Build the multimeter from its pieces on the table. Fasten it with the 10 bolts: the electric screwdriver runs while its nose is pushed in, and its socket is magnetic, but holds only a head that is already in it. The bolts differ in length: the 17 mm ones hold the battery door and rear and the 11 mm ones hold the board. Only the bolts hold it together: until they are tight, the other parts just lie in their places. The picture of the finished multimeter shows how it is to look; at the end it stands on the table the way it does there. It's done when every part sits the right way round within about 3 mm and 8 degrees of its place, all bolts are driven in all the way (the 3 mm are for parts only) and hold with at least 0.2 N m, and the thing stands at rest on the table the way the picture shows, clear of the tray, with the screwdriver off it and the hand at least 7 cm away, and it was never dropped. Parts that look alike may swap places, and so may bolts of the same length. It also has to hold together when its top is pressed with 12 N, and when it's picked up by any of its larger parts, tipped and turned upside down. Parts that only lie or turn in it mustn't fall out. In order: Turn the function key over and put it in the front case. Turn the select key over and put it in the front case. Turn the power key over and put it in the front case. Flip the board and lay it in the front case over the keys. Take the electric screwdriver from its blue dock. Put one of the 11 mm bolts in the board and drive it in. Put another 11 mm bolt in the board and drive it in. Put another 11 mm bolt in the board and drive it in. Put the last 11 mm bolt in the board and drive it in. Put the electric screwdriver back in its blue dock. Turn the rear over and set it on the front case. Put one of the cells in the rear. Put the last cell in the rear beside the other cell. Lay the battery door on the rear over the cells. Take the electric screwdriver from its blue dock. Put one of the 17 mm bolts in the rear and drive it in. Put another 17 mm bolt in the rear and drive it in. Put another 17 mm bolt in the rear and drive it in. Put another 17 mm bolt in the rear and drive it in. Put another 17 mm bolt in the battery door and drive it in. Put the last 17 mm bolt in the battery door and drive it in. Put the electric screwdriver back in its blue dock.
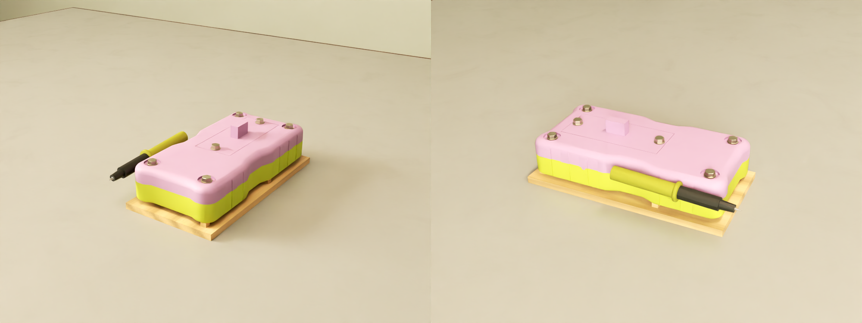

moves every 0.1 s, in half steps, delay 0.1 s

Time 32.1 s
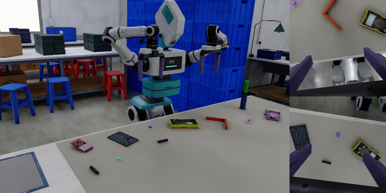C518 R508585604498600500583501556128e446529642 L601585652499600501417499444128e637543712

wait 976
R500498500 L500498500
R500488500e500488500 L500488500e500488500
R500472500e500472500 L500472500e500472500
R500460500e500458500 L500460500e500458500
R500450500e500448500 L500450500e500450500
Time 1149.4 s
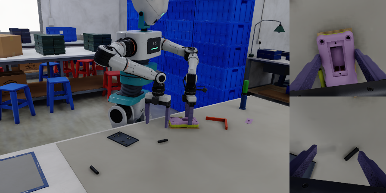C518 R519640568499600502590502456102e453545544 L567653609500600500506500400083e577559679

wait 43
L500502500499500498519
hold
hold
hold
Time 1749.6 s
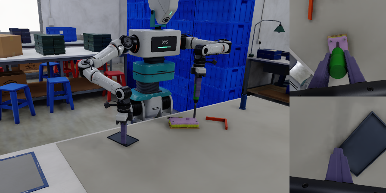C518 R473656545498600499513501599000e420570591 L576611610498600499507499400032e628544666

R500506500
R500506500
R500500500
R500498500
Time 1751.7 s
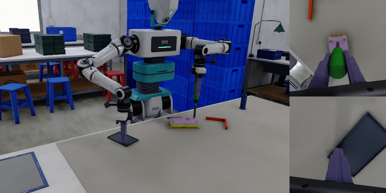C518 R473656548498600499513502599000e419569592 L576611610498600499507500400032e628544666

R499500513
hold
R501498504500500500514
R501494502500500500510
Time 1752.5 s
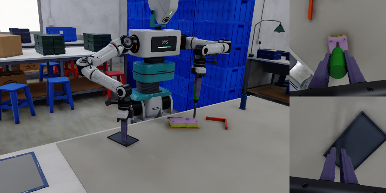C518 R474654550498600499513502599010e418568592 L576611610498600499507499400032e628544666

R517496494
hold
R502500499
hold
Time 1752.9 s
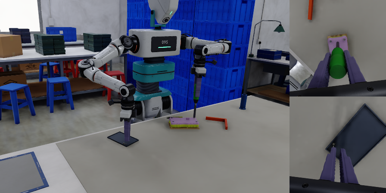C518 R478653549498600499513501599010e420570591 L576611610498600499507500400032e628544666

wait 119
R499500498500500500497
R497500497
R493500494
R488502490
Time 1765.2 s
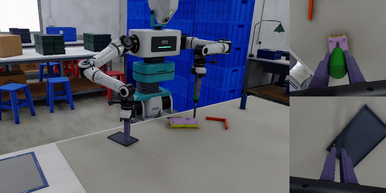C518 R477653548498600499513502599005e420570591 L576611610498600499507499400032e628544666

R487502488500500500497
R487502488
R489502489
R491506493
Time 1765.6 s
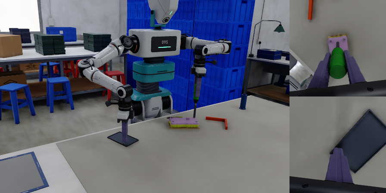C518 R474654546498600499513501599000e420569591 L576611610498600499507499400032e628544666

R494510496
R497510499
R501508502
R501508502
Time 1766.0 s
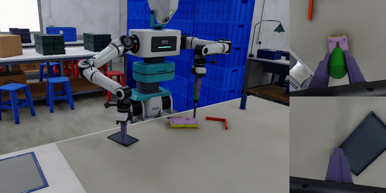C518 R473656545498600499513501599000e420570591 L576611610498600499507499400032e628544666

R500506500
R500504500
hold
hold
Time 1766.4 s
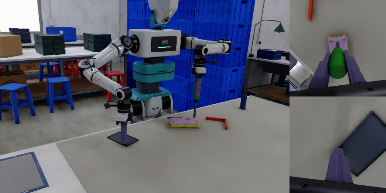C518 R473656545498600499513502599000e420570591 L576611610498600499507499400032e628544666

hold
hold
hold
hold
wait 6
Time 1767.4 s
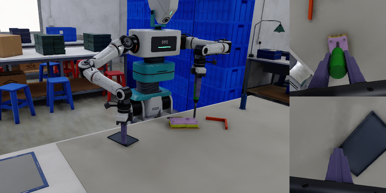C518 R474656545498600499513502599000e420570591 L576611610498600499507499400032e628544666

hold
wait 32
R499504503
R498504507
R498504511
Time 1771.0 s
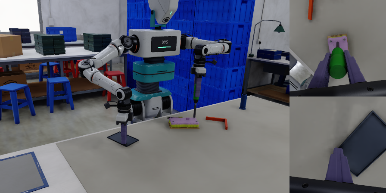C518 R474656545498600498513502599000e420570591 L576611610498600499507499400032e628544666

R497504516
R499504515
R499504515
R499504515
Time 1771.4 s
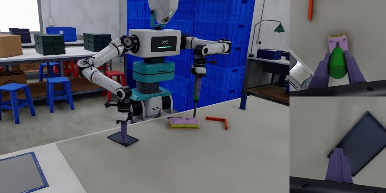C518 R473656548498600498513502599000e419569592 L576611610498600499507499400032e628544666

R499504515
R498504511
R498502507502500499510
R499496503
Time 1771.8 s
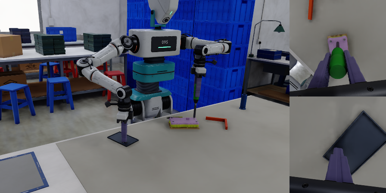C518 R473656551499600498513502599000e418568593 L576611610498600499507499400032e628544666

R502490499
R511488494
R518488491
R521492492
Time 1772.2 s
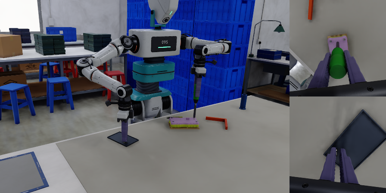C518 R475654550499600499513501599010e418568592 L576611610498600499507499400032e628544666

R517496494
R509500497
hold
hold
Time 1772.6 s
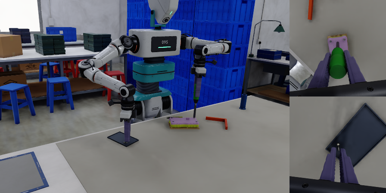C518 R478654549499600499513501599010e421570591 L576611610498600499507499400032e628544666

R500498500
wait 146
R500500500500500500503
R500502500500496500500
R499504503500488500500
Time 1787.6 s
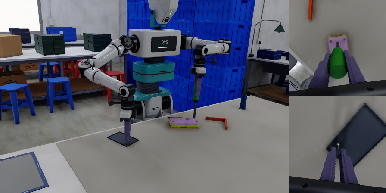C518 R478654549499600499513501599010e421570591 L576611610498600499507499400032e628544666

R499506503500480500500
R497506503499472498496
R497508503499472498500
R500510504500476500500
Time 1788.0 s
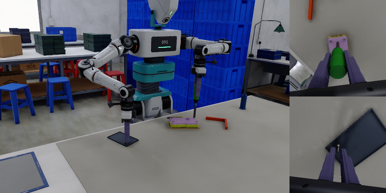C518 R477655549500600499496501600013e420570591 L576611610498600499507500400032e628544666

R501512504500484500504
R500514500
R498512501
R498508501
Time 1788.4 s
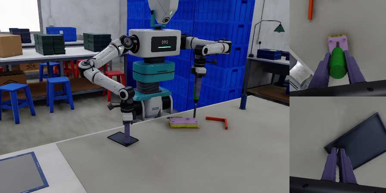C518 R477658549500600499486501599007e420571592 L576611610498600499507499400032e628544666

R500504500
R500502500
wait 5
R499500498500500500497
hold
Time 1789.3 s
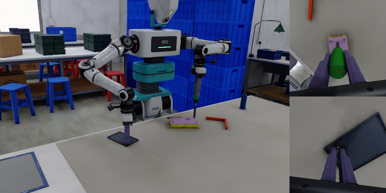C518 R477659549500600499486501599007e420571592 L576611610498600499507499400032e628544666

R500500500
hold
hold
R500500500500500500497
hold
hold
R500500500500500500504
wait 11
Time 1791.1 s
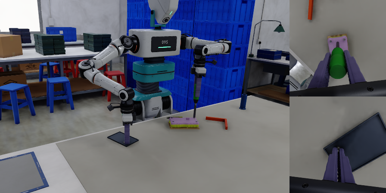C518 R477659549500600499486501599003e420571592 L576611610498600499507499400032e628544666

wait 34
R500492500
R500480500500498500500
R506470504499486503500
R512470510500466504500
R521478516498444507500
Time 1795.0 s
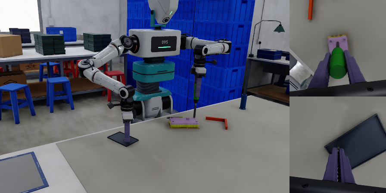C518 R477655550499600498482502598003e420570591 L576611610498600499507500400032e628544666

R530488519496424508500
R534494524495416508500
R536494523493414509500
R536492523492414507500
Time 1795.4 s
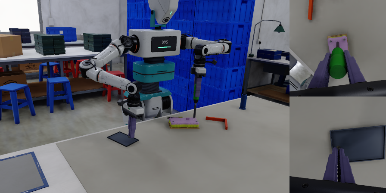C518 R483651553495600494434502575003e423570589 L576611610498600499507500400032e628544666

R536490523491414503500
R538492522490412502500
R538492522490412502500
R541494523491414499500
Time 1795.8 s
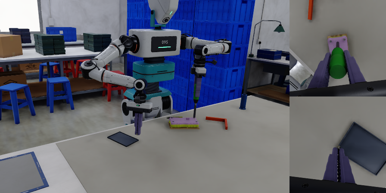C518 R492649556499599484402501518003e424571589 L576611610498600499507500400032e628544666

R541494523490414497500
R541492523490412495500e489482500
R542492527492412495500
R543492529493414492500
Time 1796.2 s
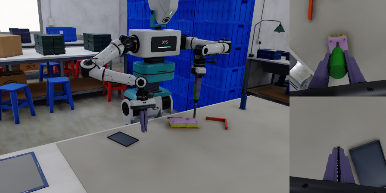C518 R502648561512597480412501453003e423569589 L576611610498600499507500400032e628544666

R543492531492414490500
R553492538492420484500
R565490548491428476500
R577490559490436467500
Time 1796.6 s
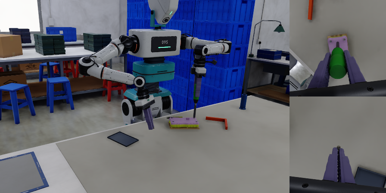C518 R514646568531594488458502409003e421566589 L576611610498600499507500400032e628544666

R585488567492442462500
R587488572498444460500
R585486575504444460500e521516492
R581486574507444461500
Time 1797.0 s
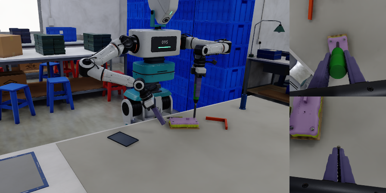C518 R532643583557582503503502400003e421569590 L576611610498600499507499400032e628544666

R578486571509446460500
R570488568512450464500
R561492561512454470500
R543504546511468479500
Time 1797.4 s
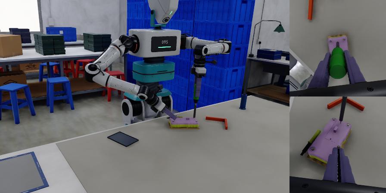C518 R549640598571562535543501410003e430576588 L576611610498600499507499400032e628544666

R520518525507484489500
R505526509
R500524500
R500518500
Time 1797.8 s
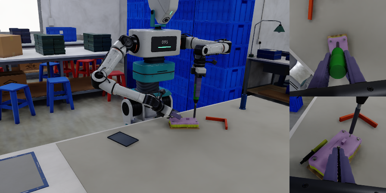C518 R555643605570552549557501418003e437585589 L576611610498600499507499400032e628544666

R500512500498500501500
hold
hold
hold
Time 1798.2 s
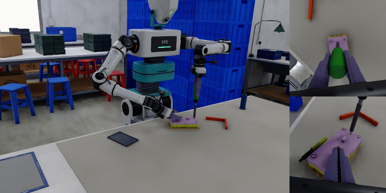C518 R555645605570552549557500418003e438586590 L576611610498600499507499400032e628544666

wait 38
L500498500
L500500500
L500506500
L500510500
L500508500
L500508500
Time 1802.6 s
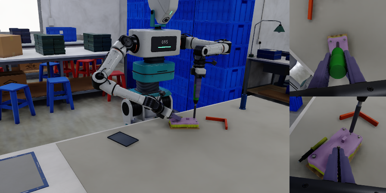C518 R555645605570552549557500418003e438586590 L576612610498600499507499400032e628545666

L502510499
L500512500
L500514500
hold
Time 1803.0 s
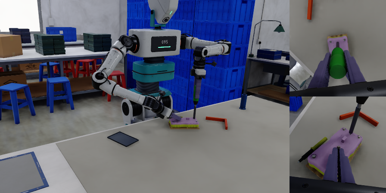C518 R555645605570552548557500418003e438586590 L576614610498600499507499400032e628545666

L502510499
L502510499
hold
hold
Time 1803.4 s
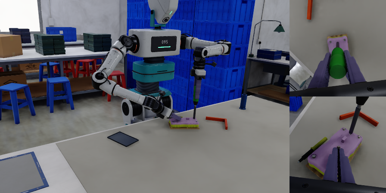C518 R555645605570552548557500418003e438586590 L576614610498600500507500400032e627545666

hold
L500510500e501518502
L500512500
hold
